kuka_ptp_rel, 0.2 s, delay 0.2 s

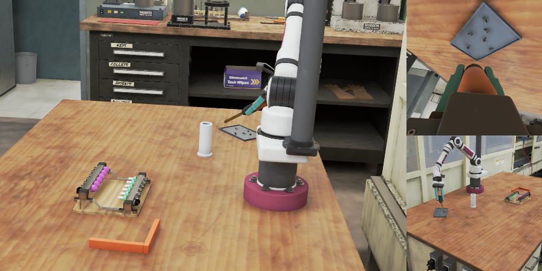R joints 100 45 97 57 45 29, 57 -520 97, 52 -40 -75, 36 91 -23, 32. Camera 150 1472 652, 3 -95 -31, -100 -5 5

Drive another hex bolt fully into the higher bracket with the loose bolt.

PTP_REL {A1 0.87, A2 1.67, A3 1.19, A4 4.26, A5 1.05, A6 -6.08}
GRIP(0.0)
